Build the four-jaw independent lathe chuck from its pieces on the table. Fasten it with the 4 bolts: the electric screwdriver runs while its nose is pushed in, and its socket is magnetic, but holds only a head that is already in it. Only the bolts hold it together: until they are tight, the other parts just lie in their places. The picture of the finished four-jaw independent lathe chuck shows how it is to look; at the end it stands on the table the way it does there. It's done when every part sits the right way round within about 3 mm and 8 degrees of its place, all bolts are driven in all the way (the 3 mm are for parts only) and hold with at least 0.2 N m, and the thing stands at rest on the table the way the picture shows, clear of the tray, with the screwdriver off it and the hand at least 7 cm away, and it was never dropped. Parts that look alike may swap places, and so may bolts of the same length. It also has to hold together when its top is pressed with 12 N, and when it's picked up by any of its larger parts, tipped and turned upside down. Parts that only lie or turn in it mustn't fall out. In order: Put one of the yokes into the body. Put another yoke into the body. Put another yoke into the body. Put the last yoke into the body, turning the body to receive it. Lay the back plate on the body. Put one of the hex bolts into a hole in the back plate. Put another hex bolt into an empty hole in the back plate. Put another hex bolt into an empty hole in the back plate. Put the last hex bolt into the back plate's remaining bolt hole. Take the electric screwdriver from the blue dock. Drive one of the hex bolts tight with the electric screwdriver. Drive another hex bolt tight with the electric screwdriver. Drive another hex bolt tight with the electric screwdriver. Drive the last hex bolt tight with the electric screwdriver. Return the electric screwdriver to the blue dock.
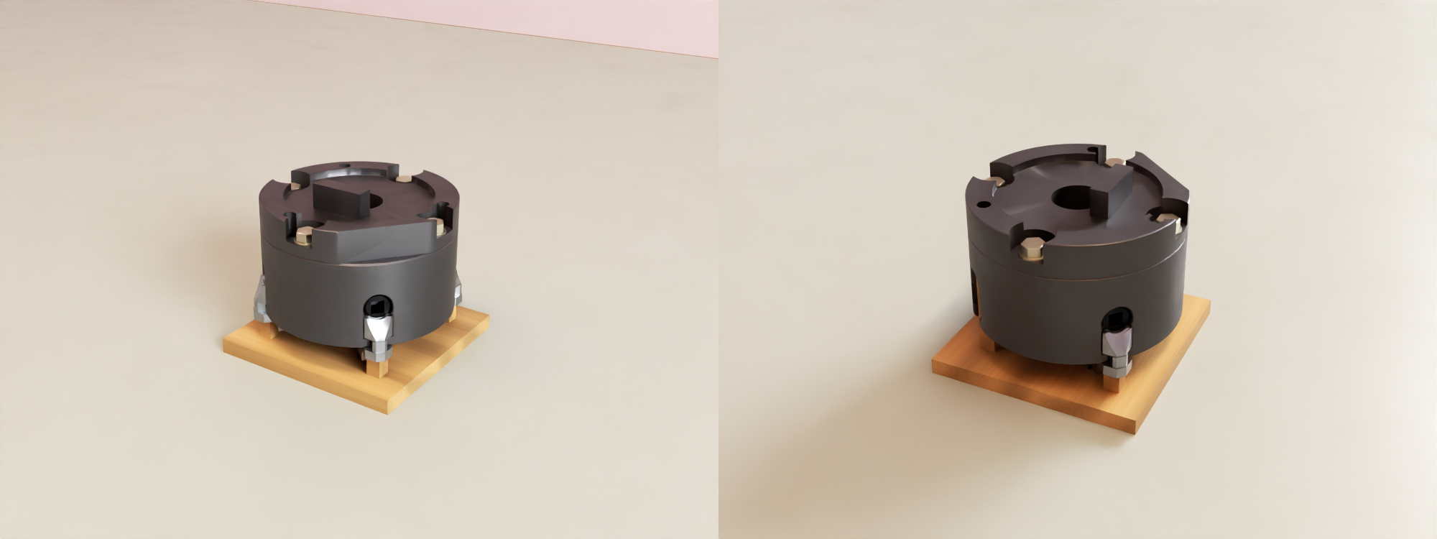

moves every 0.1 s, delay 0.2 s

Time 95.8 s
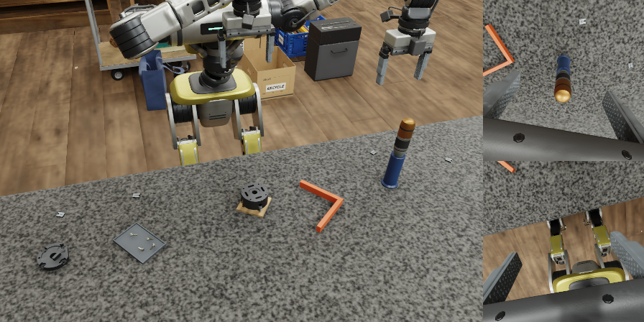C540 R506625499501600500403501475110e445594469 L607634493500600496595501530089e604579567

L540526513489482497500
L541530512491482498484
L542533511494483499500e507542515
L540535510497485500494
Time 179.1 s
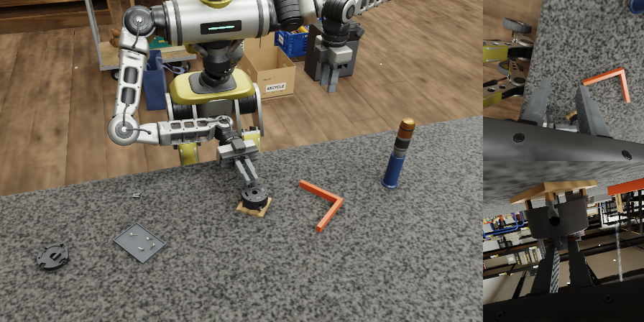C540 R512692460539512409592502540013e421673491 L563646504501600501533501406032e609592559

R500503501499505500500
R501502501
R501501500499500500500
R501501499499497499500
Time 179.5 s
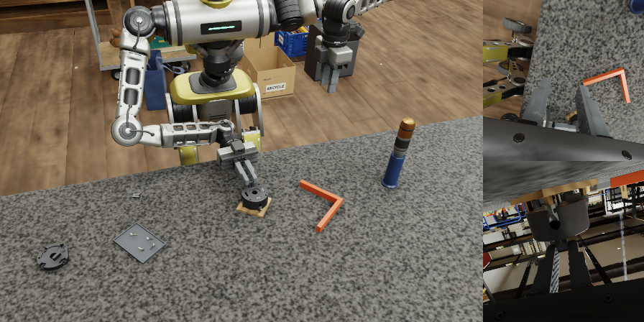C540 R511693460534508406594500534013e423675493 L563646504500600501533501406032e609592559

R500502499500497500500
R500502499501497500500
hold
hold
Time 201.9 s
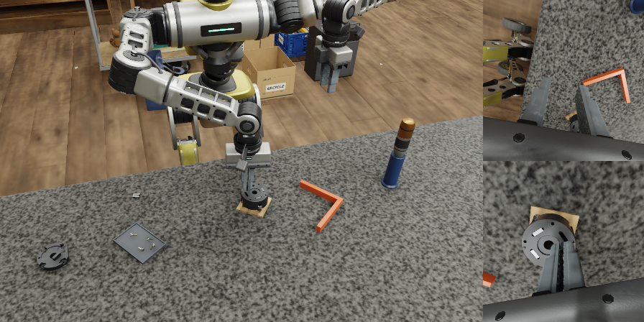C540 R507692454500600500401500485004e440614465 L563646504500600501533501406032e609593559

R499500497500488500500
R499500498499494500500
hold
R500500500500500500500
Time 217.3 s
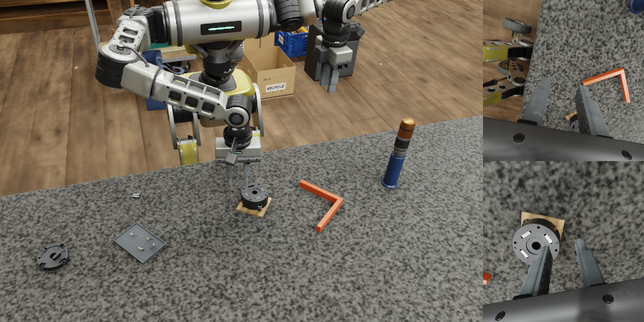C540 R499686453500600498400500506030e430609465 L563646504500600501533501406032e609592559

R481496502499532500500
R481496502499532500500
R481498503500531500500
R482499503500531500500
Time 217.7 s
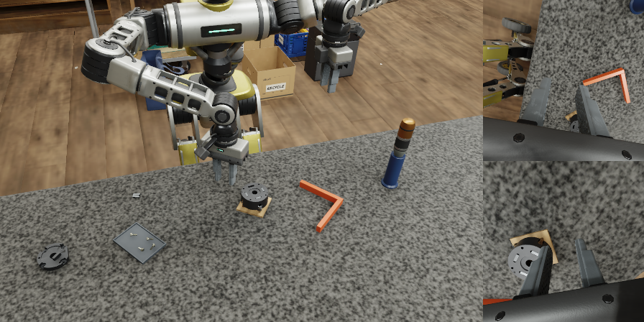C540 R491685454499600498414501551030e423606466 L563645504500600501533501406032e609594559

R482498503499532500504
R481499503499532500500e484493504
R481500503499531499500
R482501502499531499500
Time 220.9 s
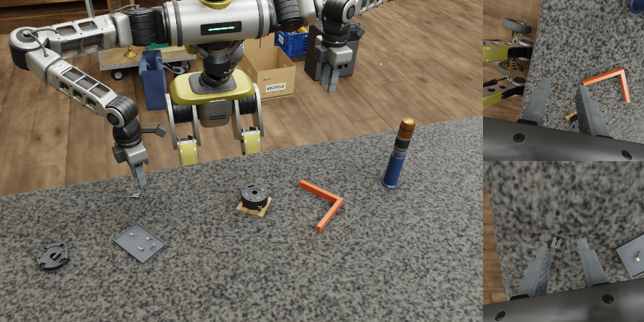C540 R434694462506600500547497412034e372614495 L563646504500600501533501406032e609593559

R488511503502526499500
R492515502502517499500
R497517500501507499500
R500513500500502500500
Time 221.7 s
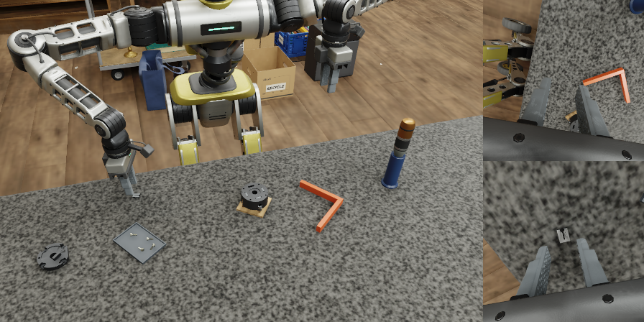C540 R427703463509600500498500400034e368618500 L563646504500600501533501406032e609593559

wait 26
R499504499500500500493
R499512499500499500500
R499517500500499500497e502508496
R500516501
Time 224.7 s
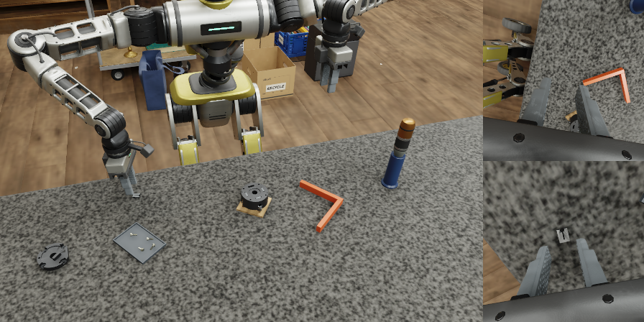C540 R427703463509600500498500400027e368618500 L563646504500600501533501406032e609593559

R500511500
hold
hold
R500501500500500500476
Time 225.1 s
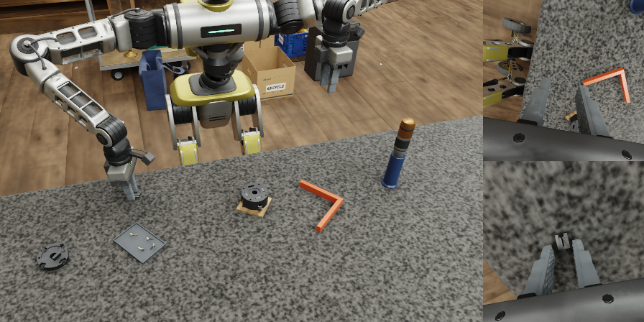C540 R427709463509600500499500400024e369620498 L563645504500600501533501406032e609594559

hold
hold
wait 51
R500497500 L497501497500500500511
R500489499 L490503490500502500500
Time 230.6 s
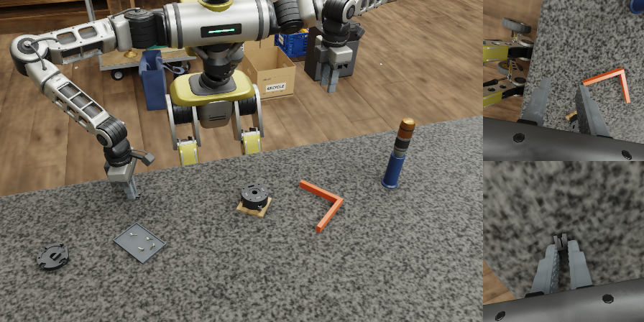C540 R427710463509600500499500400013e369620498 L563646504500600501533501406032e609594559

R500483499e495501508 L482506482500504500527
R499483499 L475509475500505500500
R500488500 L470512471500505500523e481483458
R500494500 L467516467500506500500
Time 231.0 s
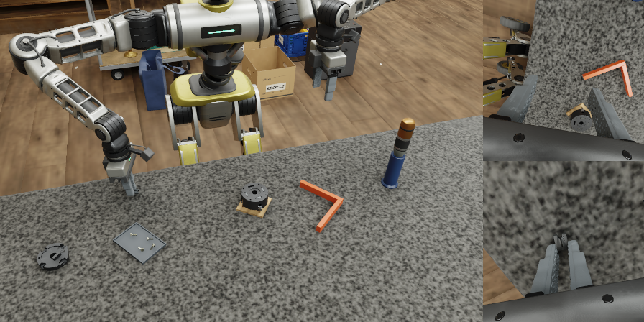C540 R427704463509600500499500400013e368620501 L556648497501600501529501404064e605590549

L466520465499506500517
L466524464499506501500
L466526464499506501500
L466529465500506500500
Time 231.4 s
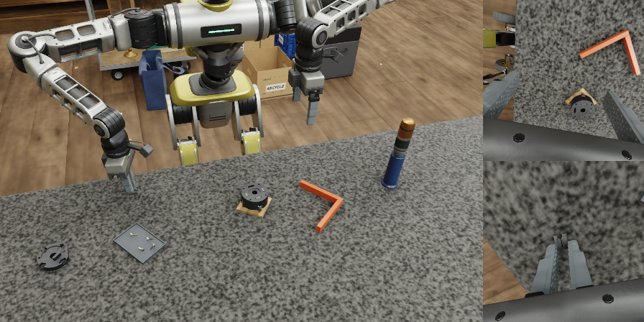C540 R427703463509600500499500400013e367619501 L543655485501600501521501402104e597586534

L467531467499506500500
L469534468499506500500
L471536469499505500500
L473537470499505501500
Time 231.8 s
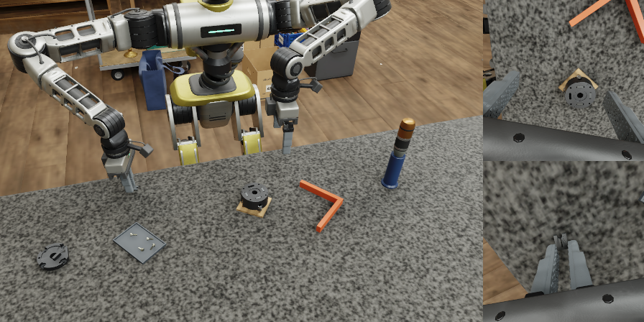C540 R427703463509600500499500400013e367619501 L528668470501600501512501401104e584590514

L476535472499505501500
L479534476499504500500
L485531482499503500500
L492527490e485515491
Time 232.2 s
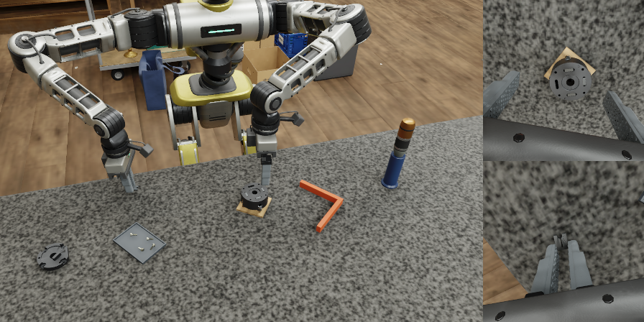C540 R427702463509600500499500400013e367619501 L517683458500600501505501400104e570600502

L498519496
hold
L501502500
hold
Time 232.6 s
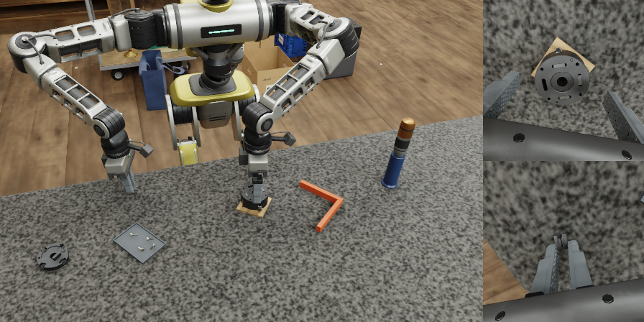C540 R427702463509600500499500400013e367619501 L513693454500600501503501400104e563607497

hold
hold
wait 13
L500500500500500500492
L499506500
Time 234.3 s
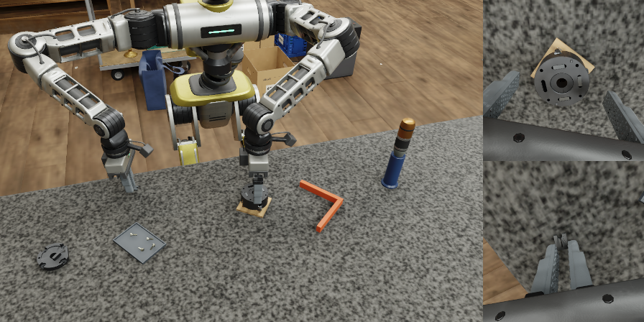C540 R427702463509600500499500400013e367619501 L514693454500600500503500400104e564607497

L498514501500500499496
L498518501
L499516501
L499511501
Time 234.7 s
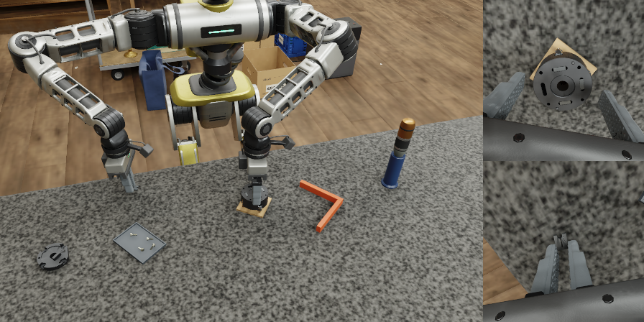C540 R427703463509600500499500400013e367619501 L513697455501600500503500400092e562610496

hold
hold
L501500500500500500460
L501500500500500500460
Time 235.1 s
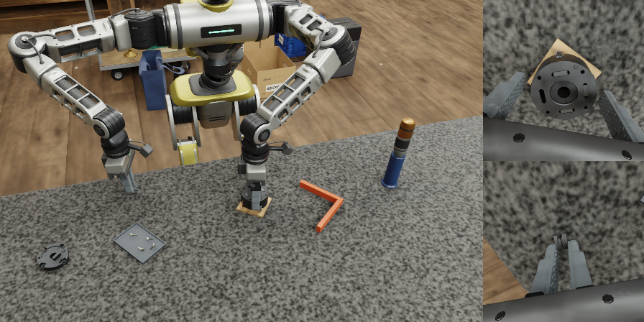C540 R427702463509600500499500400013e367619501 L513700455501600500503500400092e561612496

L500500500500500500460
L500500500500500500490
L500500500500500500490
L500500500500500500490
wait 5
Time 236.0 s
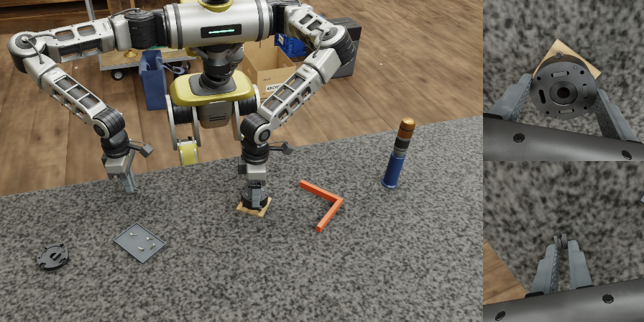C540 R427702463509600500499500400013e367619501 L513700455501600500503500400074e562612496

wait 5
L500499500500502500500
L499497500500506500500
L499497500500513500500
L499496500500520501500
L499497500500525501500
L499497500500528500500
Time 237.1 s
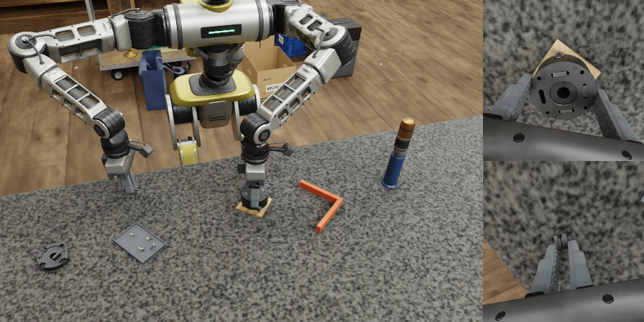C540 R427703463509600500499500400013e367619501 L513700455501600500493500400074e562612496

L498497500500529500500
L499497501500530500500
L500497500500530500500
L500497500500530500500
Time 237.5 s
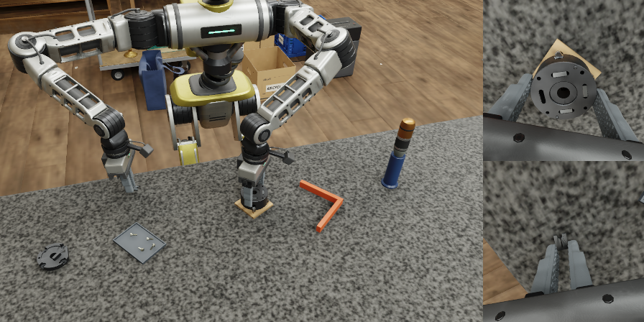C540 R427703463509600500499500400013e367619501 L512700455501600500450501413074e563614496

L499497500500530500500
L499497500500530500500
L500497500500530500500
L500497500500529500500
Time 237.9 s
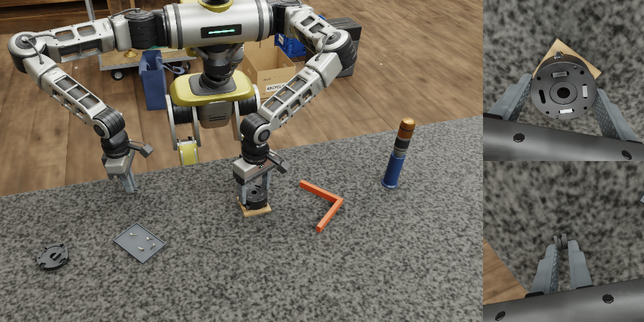C540 R427703463509600500499500400013e367619501 L512700455501600500421501439074e563615496

L500497501500527500500
L499496501500524500500
L499497500500518500500
L499499500500511500500
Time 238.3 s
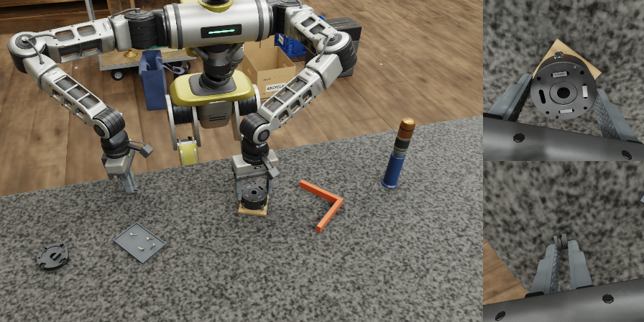C540 R427703463509600500499500400013e367619501 L512700455501600500403501478074e564616496

L500501500500506500500
L500503500
L500504501
hold
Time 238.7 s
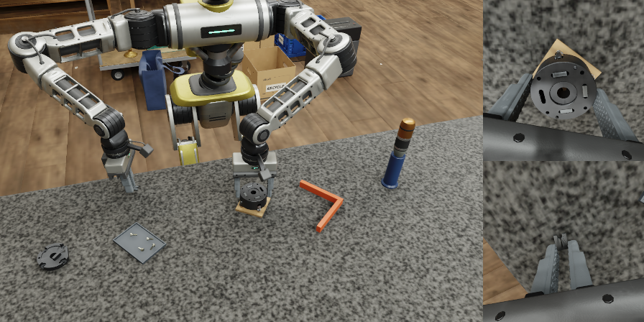C540 R427702463509600500499500400013e367619501 L512700455501600500400501497074e564617496

R500500499
hold
hold
L500504501500500499522
hold
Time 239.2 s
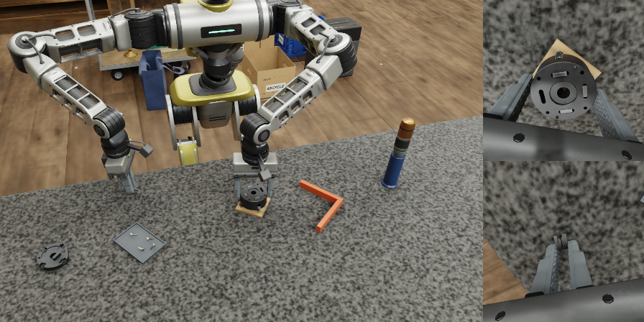C540 R427702463509600500499500400013e368619501 L512700455500600500400500497074e564617496

hold
hold
hold
L501494500
L501485500
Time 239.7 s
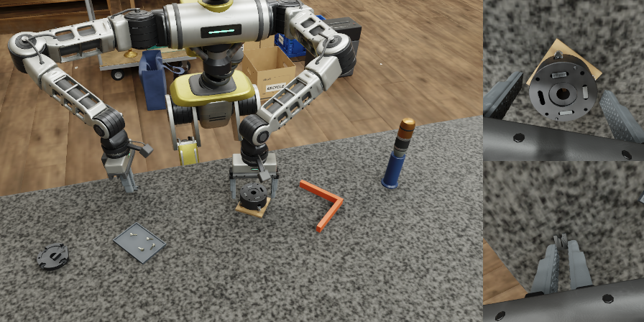C540 R427702463509600500499500400013e367619501 L512701455501600500400501497096e563617496

L501481500
L500482500e501487501
Re499502501 L500488499
L500495499
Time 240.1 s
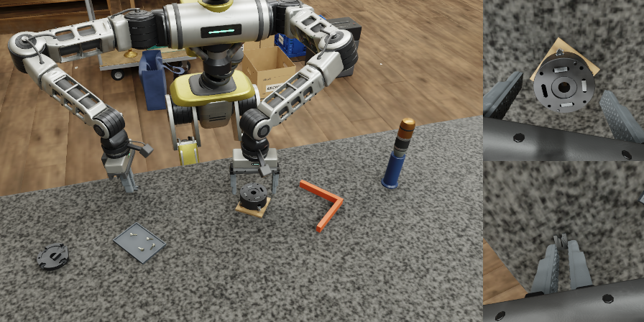C540 R427702463509600500499500400013e368619501 L512695455501600499400501497096e565613497

hold
hold
hold
hold
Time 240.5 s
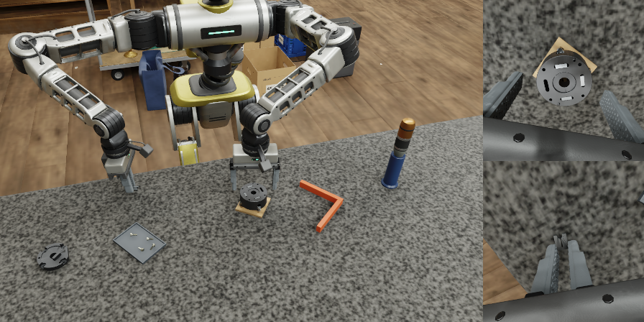C540 R427702463509600500499500400013e367620502 L512693455501600499400501497096e565612497

hold
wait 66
R502499500500497500500 L501496501
R506497499501492499500 L503486503500501500500
R512495499501484497500 L507476509500503500500
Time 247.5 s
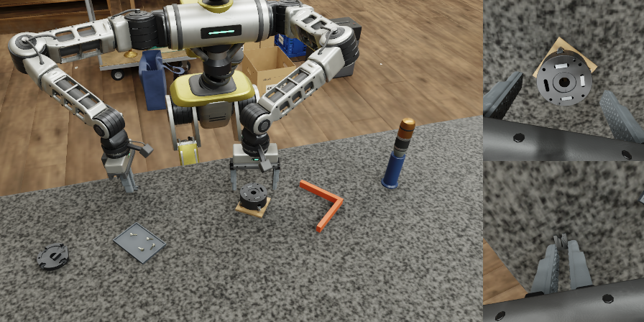C540 R427702463509600500499500400013e367620501 L512693455501600500400501497096e565612497

R516493499502477496500 L515470517500505500500e521476512
R520491499502472495500e509497487 L522467523500507500500
R522490498502470493500 L527465526500508500500
R523491499501469492500 L529466528501509500500
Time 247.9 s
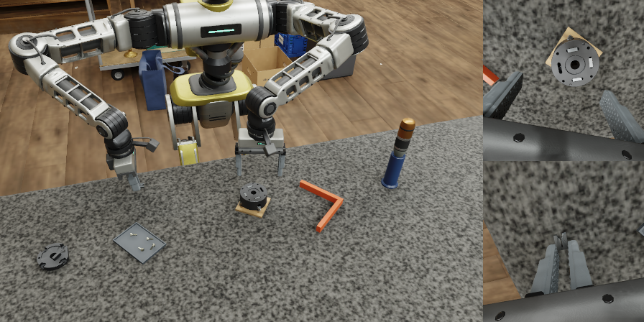C540 R433700462513599505526501403013e369619498 L517682460501600499400501503096e570606500

R524489498500469491500 L529464528501510500500e532479530
R524490498500469490500 L530466529501510500500
R524490497499469488500 L530467530501510500500
R523491497498470487500 L531470531501510500500
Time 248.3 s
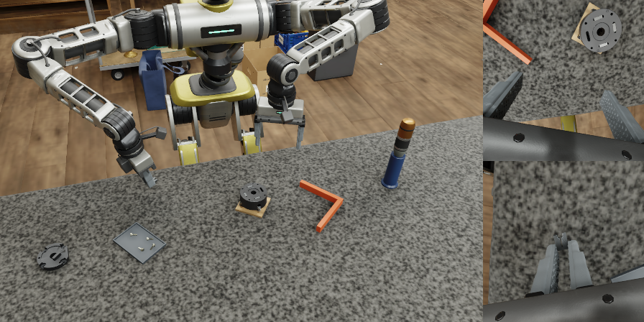C540 R444695461521597515570496429013e375618491 L531665473501600499402501518096e588595515

R522491498498471487500 L532471532501511500500
R522492498497471486500 L534473532501511500500
R522492498496471485500 L535477533501511500500
R522493498495472484500 L535482534500511500500e523506547
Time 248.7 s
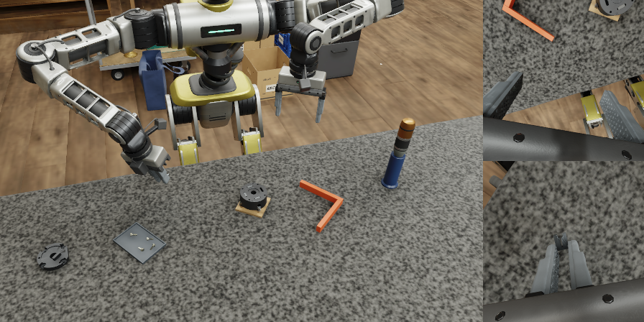C540 R453692461530593522590481461013e378619487 L543654485500600499405501531096e597593528

R522493497494473483500 L533487535500511499500
R522494497493474482500 L527491531501510499500
R523494497492474481500 L521494523501507500500
R524494497491475481500 L514496513501504500500
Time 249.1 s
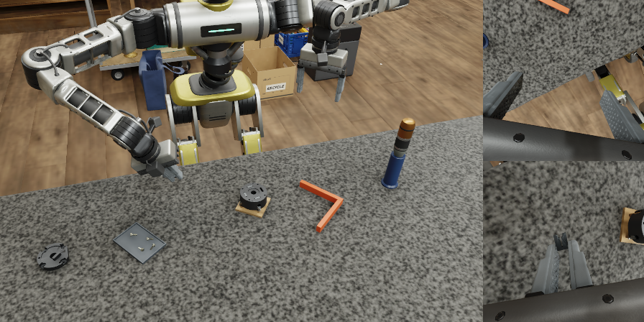C540 R463688460542585531589454506013e383622483 L558647501501600499412501548096e609598552

R524495498491476480500 L507498506
R523497498490477479500
R524498498489478478500
R524498498488479478500
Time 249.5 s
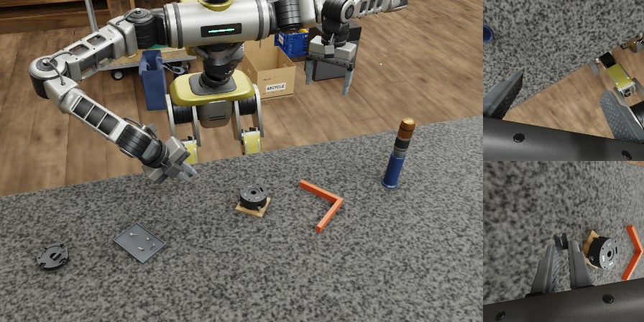C540 R472686459552577536567437538013e386626480 L562646505500600499414501551096e611600557

R523497498487481477500
R522497497486482477500
R523499496485483476500
R525500496485484476500
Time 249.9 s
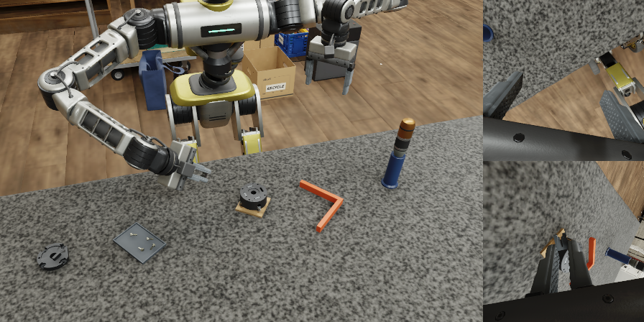C540 R482685458564565541529430566013e391633478 L562646504501600499414501551096e611600557

R524501496484486476500
R523501497483488475500e513519499
R522500497482489475500
R522499496481491475500
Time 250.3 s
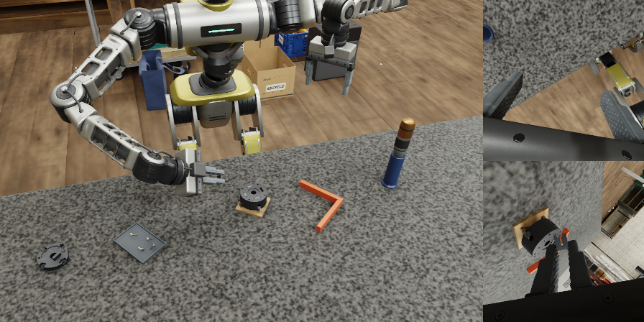C540 R494685456576548543485448584013e398643477 L562646504501600499414501551096e611600557

R523500495480493475500
R523501495480494475500
R522501495481496477500
R517505496485498482500
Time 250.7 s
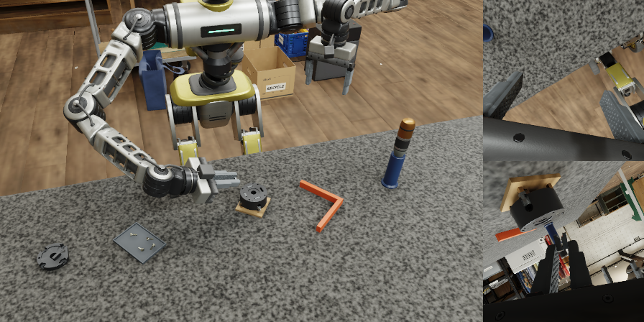C540 R503685454586530542461484591013e404653479 L562646504501600499414501551096e611600557

R509512498491499490500
R503514500496499496500
R500508500
hold
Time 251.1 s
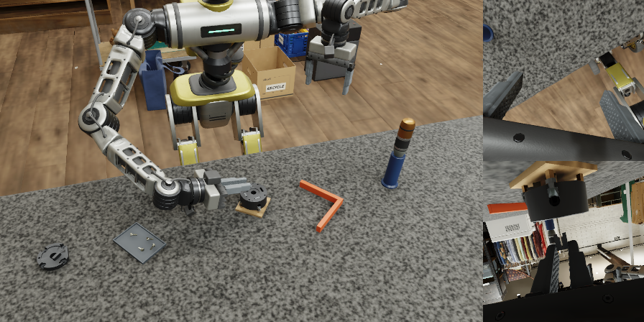C540 R508688453589521540458505591013e409659480 L562646504501600499414501551096e611600557

R500500500
hold
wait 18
R503500502499500500500
R509501505498500501500
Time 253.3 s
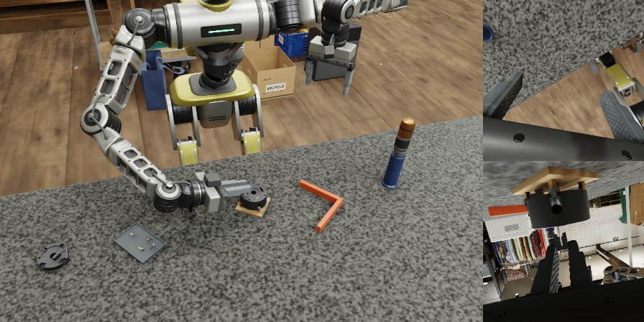C540 R508690453589521540458505591013e410660481 L562646504501600499414501551096e611600557

R517502508497499502500
R522502509497499503500
R521503509497500503500
R514505507497500502500
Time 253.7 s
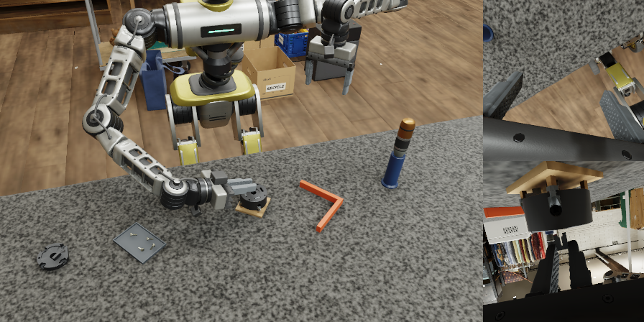C540 R515690456588525540457508590013e413660480 L562646504501600499414501551096e611600557

R508505504
R504504502
R501504501
R500503501
